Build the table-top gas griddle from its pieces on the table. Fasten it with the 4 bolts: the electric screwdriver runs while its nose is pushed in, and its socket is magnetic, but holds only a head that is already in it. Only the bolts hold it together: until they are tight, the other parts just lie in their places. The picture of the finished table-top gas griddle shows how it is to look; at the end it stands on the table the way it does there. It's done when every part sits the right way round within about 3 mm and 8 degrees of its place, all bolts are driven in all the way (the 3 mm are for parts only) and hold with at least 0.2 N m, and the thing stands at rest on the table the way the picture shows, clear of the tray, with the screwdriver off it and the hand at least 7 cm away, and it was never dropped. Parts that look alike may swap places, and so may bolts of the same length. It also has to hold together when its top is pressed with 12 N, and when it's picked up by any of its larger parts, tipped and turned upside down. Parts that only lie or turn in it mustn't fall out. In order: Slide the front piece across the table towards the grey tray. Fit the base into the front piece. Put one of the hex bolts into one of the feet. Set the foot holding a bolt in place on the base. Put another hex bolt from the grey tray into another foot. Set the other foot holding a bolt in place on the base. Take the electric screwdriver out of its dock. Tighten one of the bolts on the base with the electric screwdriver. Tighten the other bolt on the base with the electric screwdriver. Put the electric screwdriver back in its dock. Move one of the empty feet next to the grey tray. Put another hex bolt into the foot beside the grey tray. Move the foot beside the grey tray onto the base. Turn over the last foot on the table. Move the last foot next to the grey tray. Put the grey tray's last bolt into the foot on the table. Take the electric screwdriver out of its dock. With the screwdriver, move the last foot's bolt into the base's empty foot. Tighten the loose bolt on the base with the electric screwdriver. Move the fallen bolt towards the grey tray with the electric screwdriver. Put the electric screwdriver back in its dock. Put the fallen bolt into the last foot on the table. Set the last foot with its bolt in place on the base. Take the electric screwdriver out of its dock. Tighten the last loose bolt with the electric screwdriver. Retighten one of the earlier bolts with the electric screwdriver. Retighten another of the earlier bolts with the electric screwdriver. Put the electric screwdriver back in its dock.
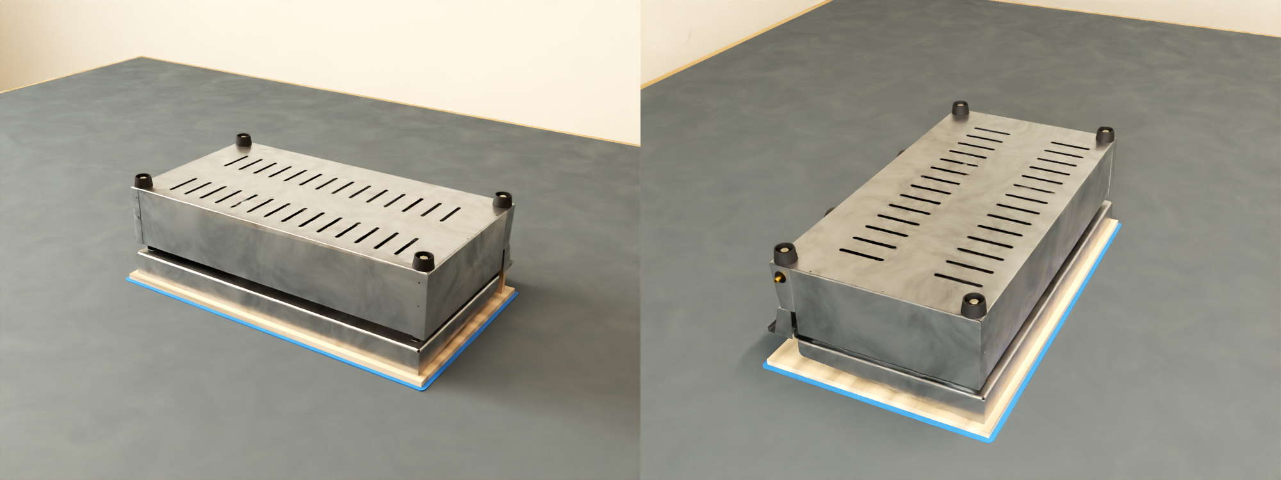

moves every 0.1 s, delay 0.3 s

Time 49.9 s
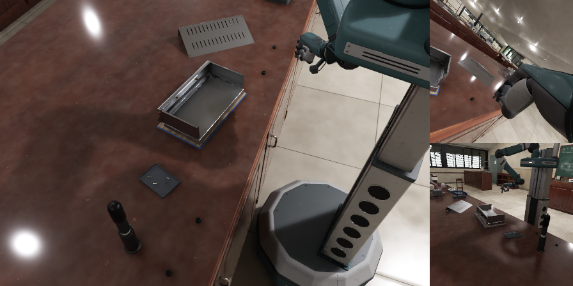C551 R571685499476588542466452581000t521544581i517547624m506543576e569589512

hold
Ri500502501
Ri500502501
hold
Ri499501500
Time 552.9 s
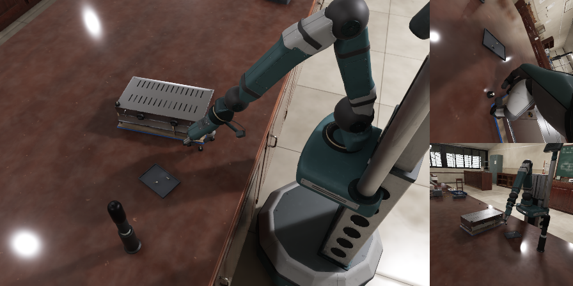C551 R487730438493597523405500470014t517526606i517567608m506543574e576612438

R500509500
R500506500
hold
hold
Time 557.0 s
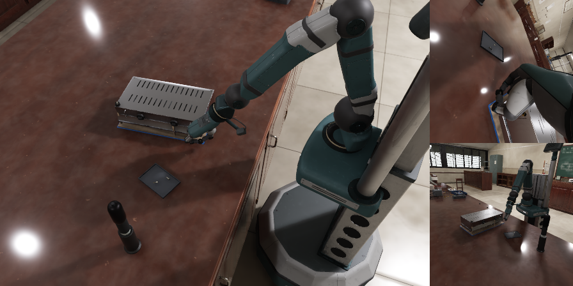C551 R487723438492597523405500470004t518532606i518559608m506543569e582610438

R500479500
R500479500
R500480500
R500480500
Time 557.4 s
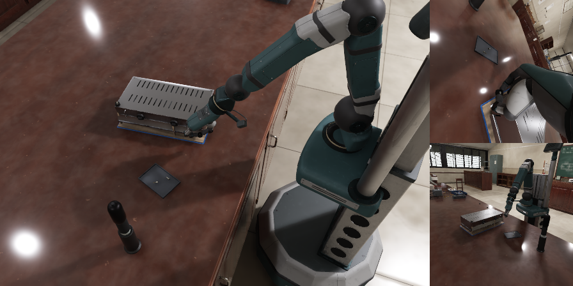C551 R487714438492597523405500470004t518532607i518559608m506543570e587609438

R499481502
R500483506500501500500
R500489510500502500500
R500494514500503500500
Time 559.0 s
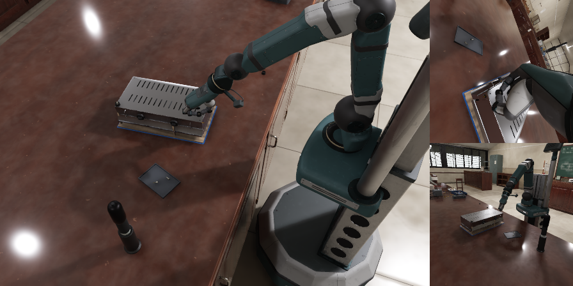C551 R486707451495597524402500480004t518532607i518559608m506543570e591608439

hold
hold
hold
hold
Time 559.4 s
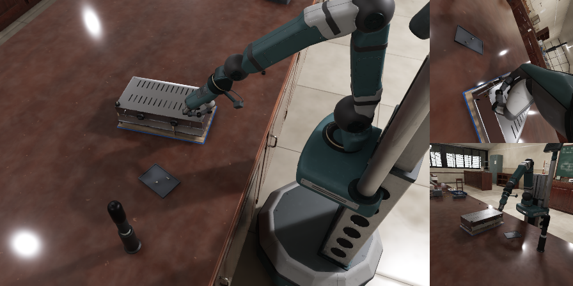C551 R487707451495597524402500480004t518532607i518559608m506543570e591608439

hold
hold
hold
hold
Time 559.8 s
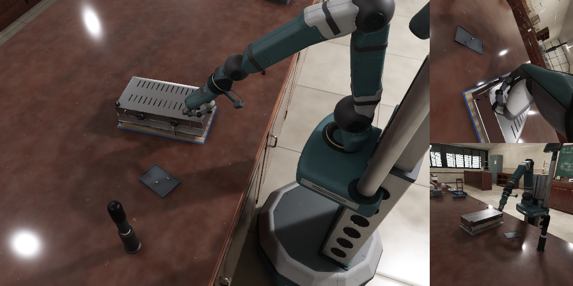C551 R487707451495597524402500480004t518532607i518559608m506543570e591608439

hold
hold
hold
hold
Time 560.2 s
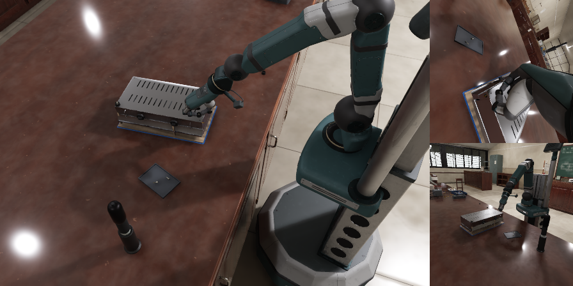C551 R487707451495597524402500480004t518532607i518559608m506543570e591608439

R500501500
R500503500
R500506499
R500506499
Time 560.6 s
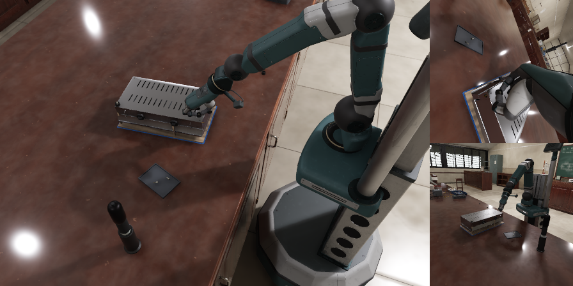C551 R487707451495597524402500480004t518532607i518559608m506543570e591608439

R500506500
R500505500
R501504499
R501503498
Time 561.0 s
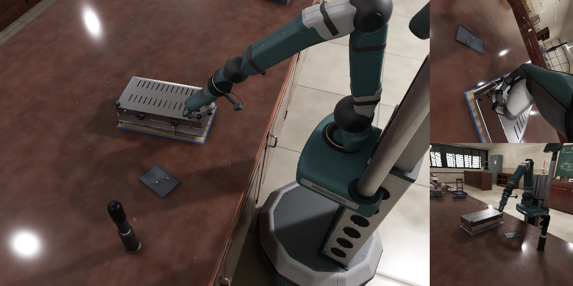C551 R486709451495597524402500480004t518532607i518559608m506543570e590609439

R501502498500499500500
R501501498
R501500498
R501500498
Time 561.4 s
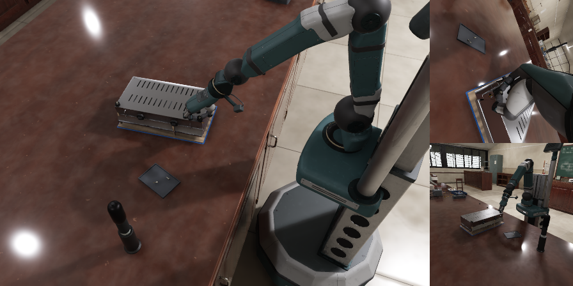C551 R487711451495597524402500480004t518532607i518559608m506543570e589609439

R501500499
R501500501
hold
R499500501
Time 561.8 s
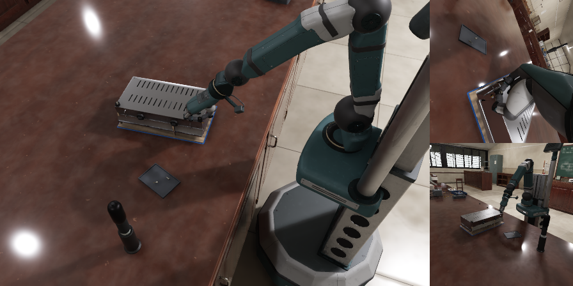C551 R487711450495597524402500479004t518532607i518559608m506543570e589609439

hold
R498500500
hold
R500500500
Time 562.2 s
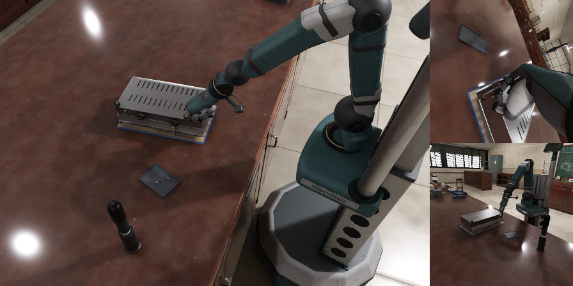C551 R487711450495597524402500479004t518533607i518559608m506543570e589609439

R501501500
R501501500
hold
hold
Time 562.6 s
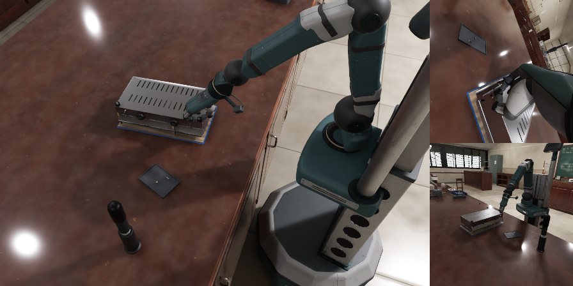C551 R487711450495597524402500479004t518533607i518559608m506543570e589609439

hold
hold
hold
hold
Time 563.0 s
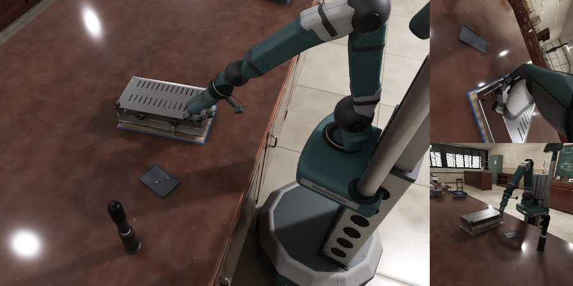C551 R487711450495597524402500479004t518533607i518559608m506543570e589609439

Ri500499500
Rt500499500i500501500
Rt500497500i500503500
Rt500495500i500505500
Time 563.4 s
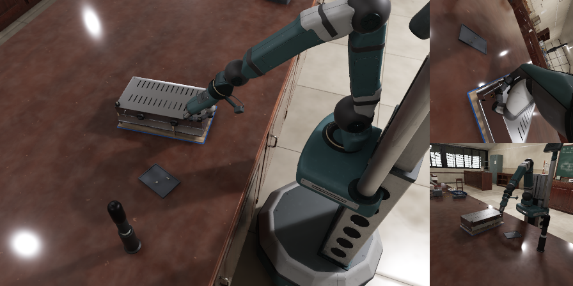C551 R487711450495597524402500479004t518533607i518559608m506543570e589609439

Rt499493500i499508500m500500502
Rt500496500m500500503
Ri499503499m500500503
Rt500501500m500500502
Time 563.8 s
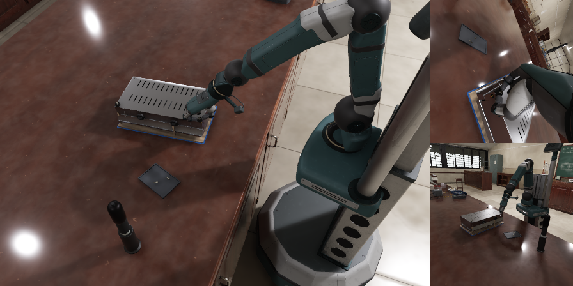C551 R487711450495597524402500479012t518527607i518564608m506543570e589609439

hold
Rm500500501
R500499500
R500496500
R500493500
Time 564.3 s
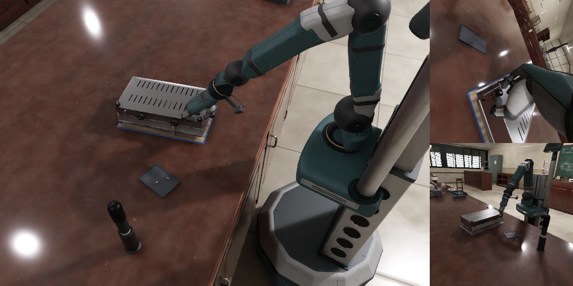C551 R487711450495597524402500479014t517526607i517568607m506543573e589609439

R501490500
R501487500
R500485500
R499486500
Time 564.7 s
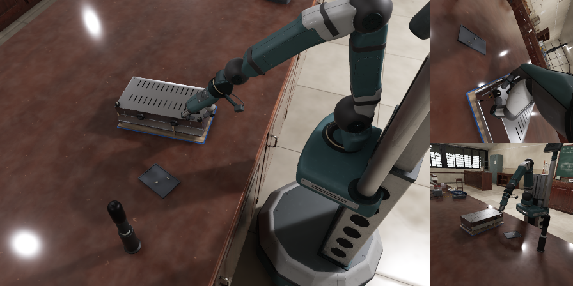C551 R487709450495597524402500479014t517526607i517568607m506543574e591608439

R499488500
R499492500
hold
R500499501
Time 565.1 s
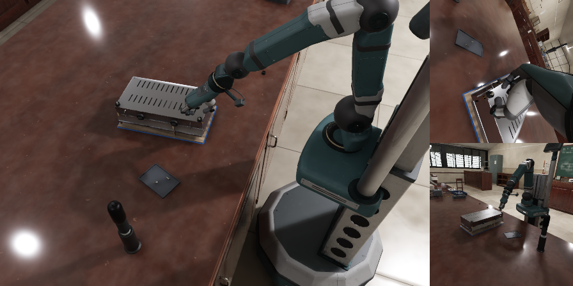C551 R487703450495597524402500479014t517526607i517568607m506543574e594608439

hold
hold
hold
hold
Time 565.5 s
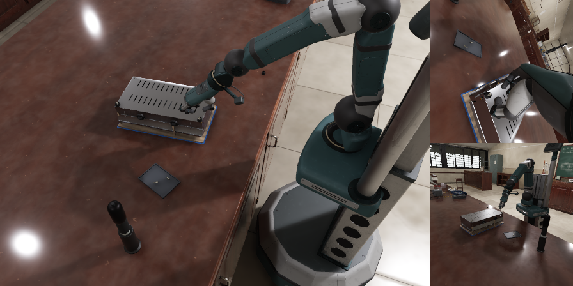C551 R487702450495597524402500479014t517526607i517568607m506543574e594608439

R500500500
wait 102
Ri500500501
Rt500497504i499504506m500500504
Rt501488513i500515515m499503521
Rt500474517i501529516m498524542
Rt501471512i503531508m498555544
Rt500474503i505519501m499552527
Rt497486499i504508499m500538507
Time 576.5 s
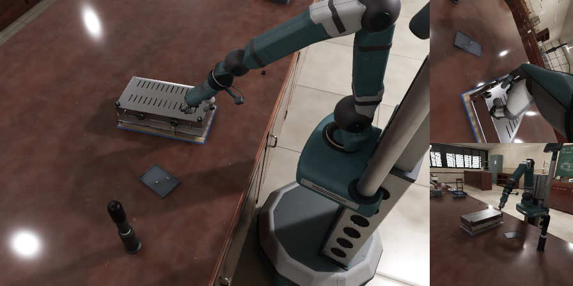C551 R487702450495597524402500479039t518513620i516586624m505547599e594608439

Rm500517500
hold
hold
hold
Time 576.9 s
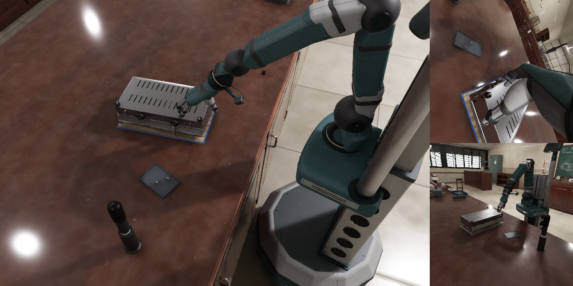C551 R487702450495597524402500479096t516488623i521605624m504604626e594608439

hold
R499500497501498501500t500504502i500495501m500495500
R497499489503494502500
R494497480505490504500t500506501i500497500
R493496472506486505500t500504501i500504499m500501500
R492496468507485506500t500513503i500499500m500497500
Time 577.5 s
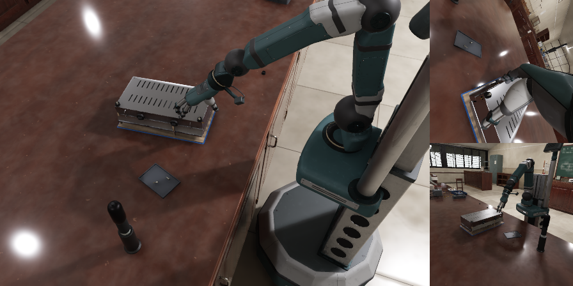C551 R486702448493596526403499476095t515490624i521598627m504602626e594608438

R492497466507484507500t500526504i499489502m500492501
R492497465507484507500t501538500i499478502m500487500
R492496464507484507500t501527498i499483501
R492496464507485508500t501512497i500493500
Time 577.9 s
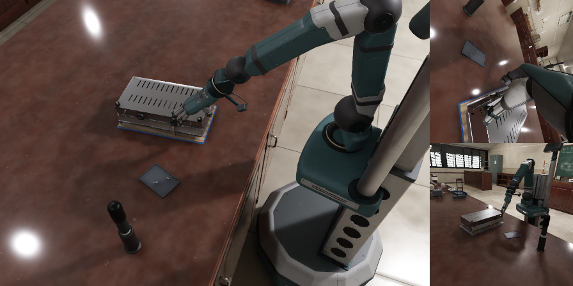C551 R483700439481593531409495458084t515500626i521596627m504600626e594608437

R492497465507485508500t499465498i501521497m500509500
R492497465508485508500
R491496464508485509500
R492496463507485510500m500503499
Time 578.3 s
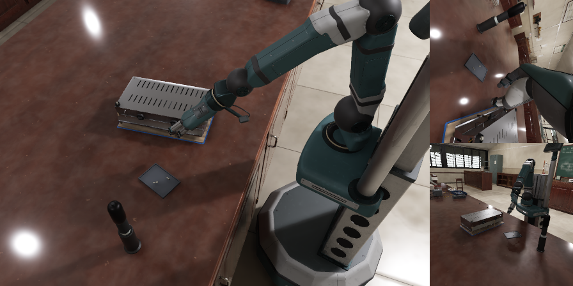C551 R478698423462585535423492436050t516523626i520584629m504591626e593608436

R493496463507486510500
R493496463508486510500
R492496463508486510500
R491496462508486510500
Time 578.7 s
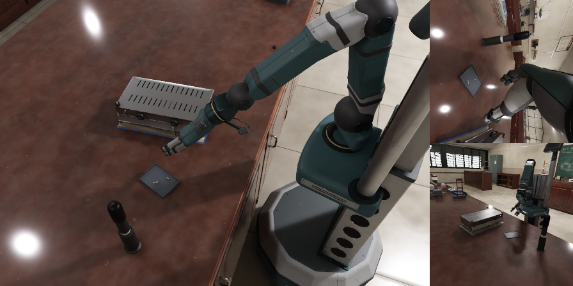C551 R474696409444575534440491421090t515495625i521599626m504599625e590609434

R491497461507487511500
R490498460507487512500
R489497459508487512500
R490497459508488512500
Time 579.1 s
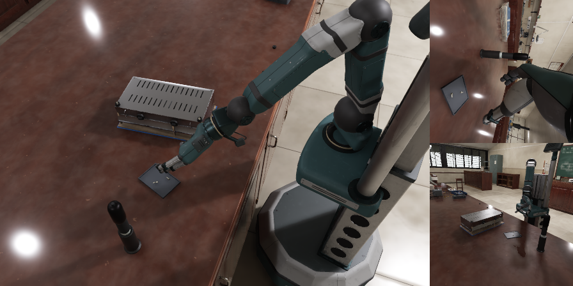C551 R470694396429564531455493411090t515495625i521599626m504600625e585610430

R490496459507488513500
R490496458507489514500
R490496458507489514500
R489496458508490514500
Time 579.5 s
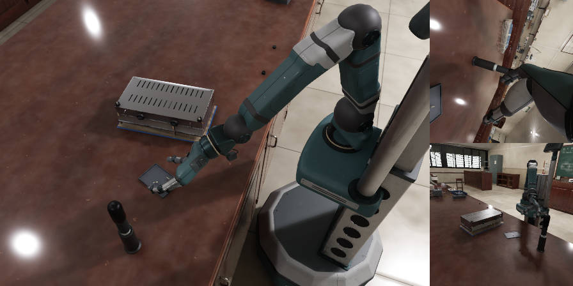C551 R465693379415547523473497404090t515495625i521599626m504600625e579612425

R488497459508491515500
R484498462507492514500
R477498471505495512500
R472498481504498509500
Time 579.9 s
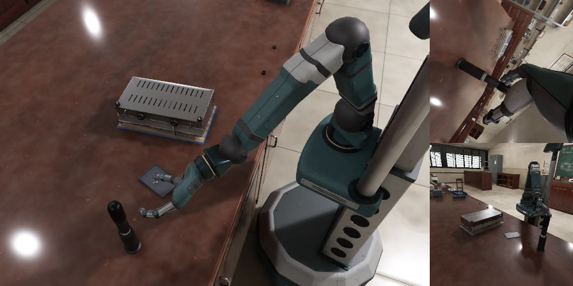C551 R459690360404524513488505401090t515495625i521599626m504600625e571617417

R471499492502501505500
R472500500
R472500503500503500500
R472500503500503500500
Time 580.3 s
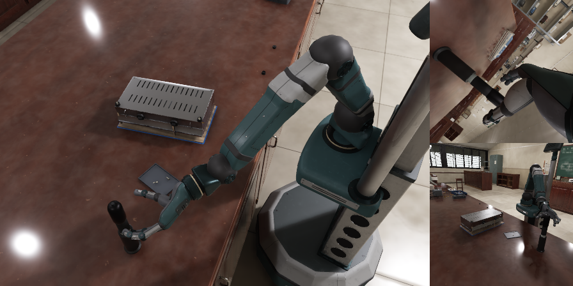C551 R448689352401511510491510401090t515495625i521599626m504600625e562624411

R472500504500503500500
R473500505500503500500
R476500504
R482500503499502500500
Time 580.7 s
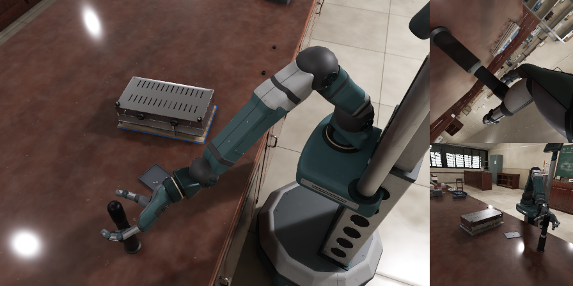C551 R436689353402511514487510401090t515495625i521599626m504600625e556629410

R491500502
R498500501500500500500
hold
hold
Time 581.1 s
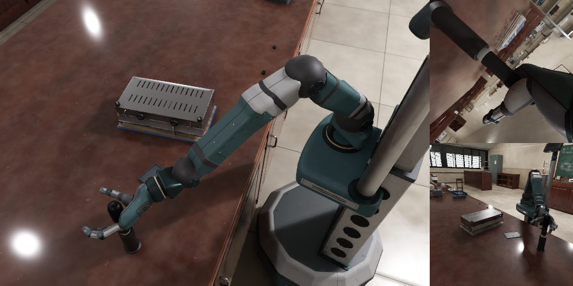C551 R428689355402511517484510402090t515495625i521599626m504600625e551633409

hold
Rt501503501i500491500m500498500
Rt507519502i500464493m500478497
Rt513544495i499442466m501448476
Rt514559483i499456444m501448453
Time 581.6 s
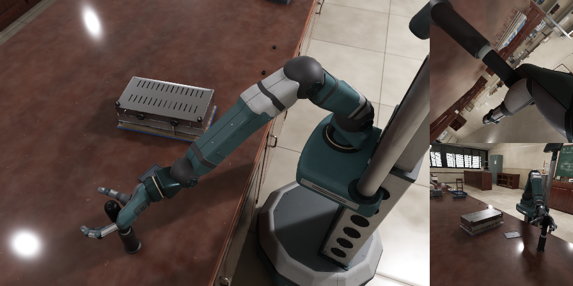C551 R428689354402511517484510402088t515495625i521597626m504599625e551633409

Rt510548478i499482451m501469447
Rt507527482i500501476m500491464
Rt504511490i501504487
Rt502507495i501506488m500501487
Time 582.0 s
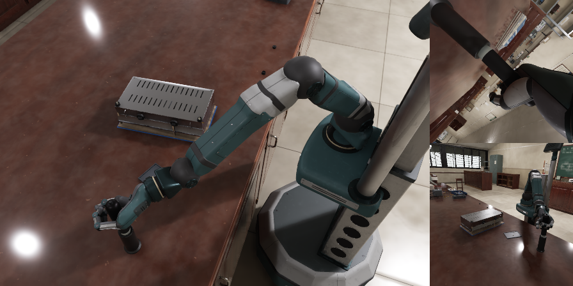C551 R428689354402511517484510402000t530553613i520538577m505541580e551633409

Rt500506495i501506486m501502486
Rt501504497i501508487m501503486
R500492500t500505496i501509486m500503485
R499482501t500506496i501510486m500505487
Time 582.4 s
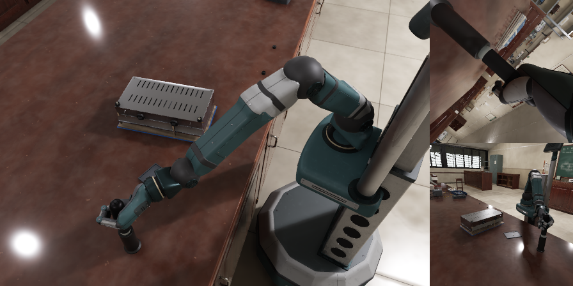C551 R428689354402511517485510402000t534560605i520537574m505538574e551633409

R499470501t499506496i501511485m500505484
R499463501t499506496m500506485
R500460500t499507495m500506483
R501461500i501511484m500507484
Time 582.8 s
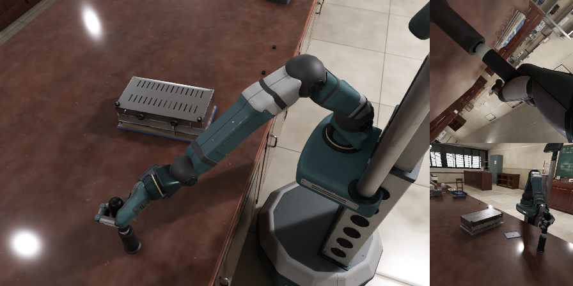C551 R428683354402511516485510402000t535562603i520537573m505538573e553631410

R500463501t499507495m500508483
R500463501t499507496
R499469501t499508496m501508482
R499476500i501511484
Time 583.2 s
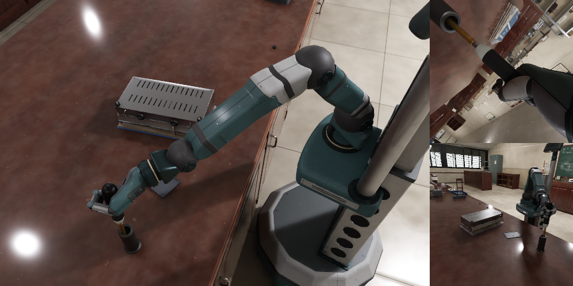C551 R428666354402511516485510402000t535564602i520536572m505538573e558626412

R499486500i501511483m501508481
Rt498508495
R501498500m500508481
Rt498508494i501511483m500508480
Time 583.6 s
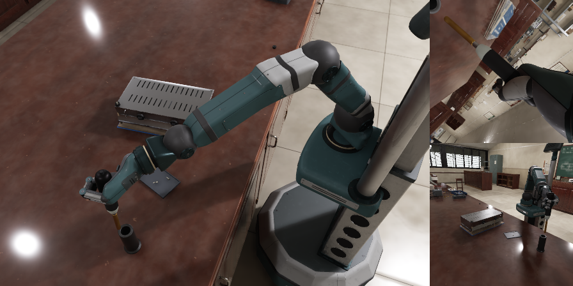C551 R428658354402511517484510402000t535564603i520536572m506538573e559625413

hold
Rt498509494
Rm501508480
hold
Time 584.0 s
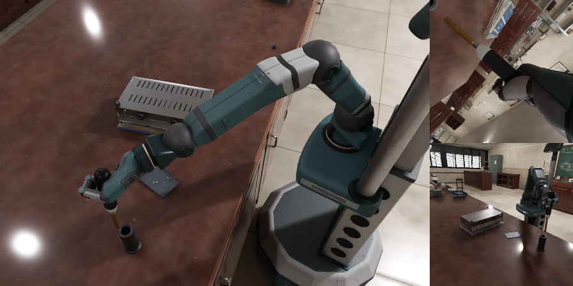C551 R428657354402510517484510402000t535565602i520536572m505537572e559625413

Rm501508479
hold
Rt498509494i501510482
Rm500508478
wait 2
Rm501508478
hold
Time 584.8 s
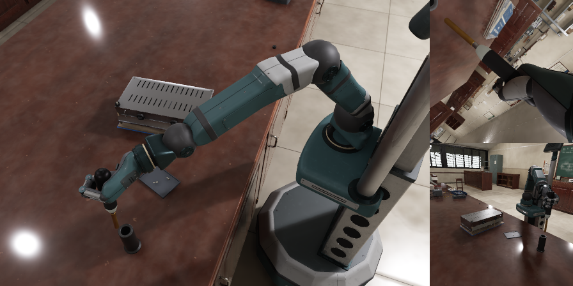C551 R428657354402510517484510402000t535565602i519535571m505536571e559625413

Rt498510493
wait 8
Ri502510482
Rt497510493
hold
hold
hold
hold
hold
Rt497511493
hold
hold
hold
hold
hold
hold
hold
Rt498511492
hold
hold
hold
Rt497511492
hold
hold
hold
hold
Ri501510481
hold
hold
hold
hold
hold
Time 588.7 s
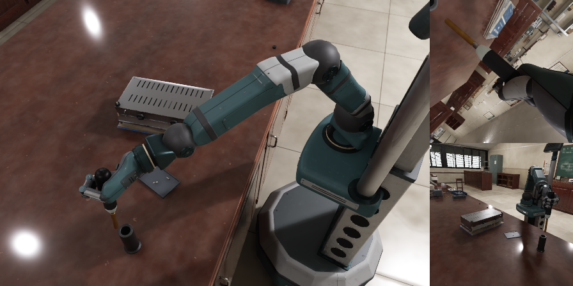C551 R428657354402510517484510402000t536565602i520535571m505536571e559625413

hold
hold
hold
hold
hold
Rt498510493
hold
hold
hold
hold
hold
hold
Ri502511482
hold
hold
Rt498510494
hold
hold
hold
Rt498510493
hold
hold
hold
hold
hold
hold
Ri501511482
hold
hold
hold
Rt498509494
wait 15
R499499508500501499500
R497499518500503499500
R495499531500505498500
R493498541500506498500i502511483
R492498549500507498500
R491498552500508499500
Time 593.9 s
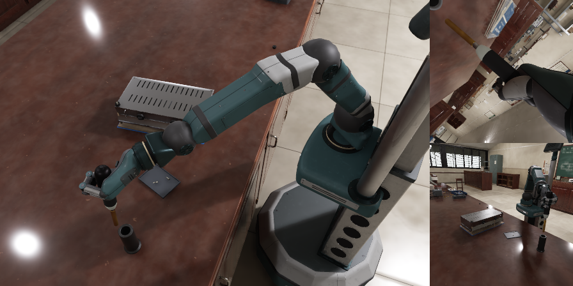C551 R426658361403511520481510402000t536565602i520535571m505536571e560624416

R490498553501508498500
R490498554501508498500
R491498555500508498500
R492498555500509499500
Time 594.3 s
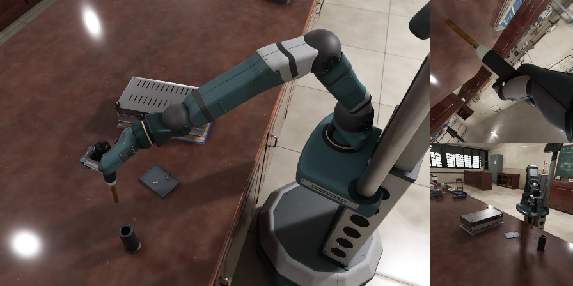C551 R423657379405512529472511404000t536565602i520535571m505536571e561621422

R491498554500508498500i501511483
R490497553500508498500
R489497553500508498500
R490498554500508498500
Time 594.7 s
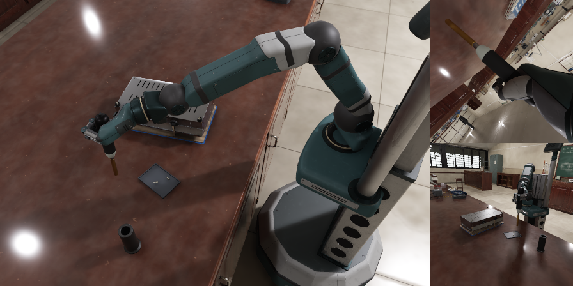C551 R419657404410514541460513409000t536565602i520535571m505536571e561620427

R490500554500508498500
R490501553500508498500
R490500553500508499500
R490499553500508499500
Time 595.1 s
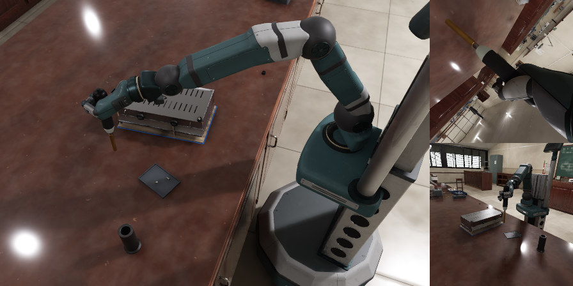C551 R416656423415515550452514414000t536565602i520535571m505536571e559621432

R491498554500508498500
R491497555500508498500
R491498554500508498500
R491498554500508499500
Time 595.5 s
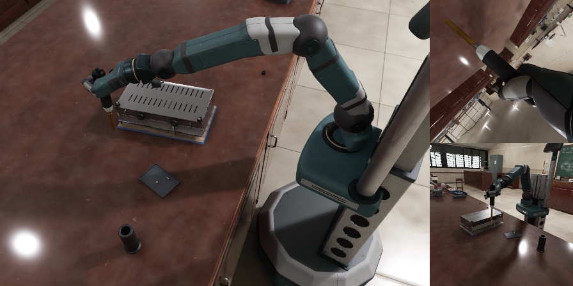C551 R411657444421516560442515420000t536565602i520535571m505536571e555624438

R492500551500507499500
R493501547500507499500
R495506532
R498513515499502499500
